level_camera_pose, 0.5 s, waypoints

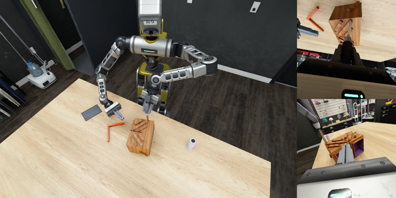R -208 832 506, 71 9 -70, -71 0 -71, 2. L -36 734 494, -28 84 -46, 85 0 -53, 29. Base. Camera 1000, -3 78 62, 100 3 0
R448708376571509430429500429002 L491683374472584454585500447029 B500500500

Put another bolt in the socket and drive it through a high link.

R448708376571509430429500429000 L491680374474585454586499450020
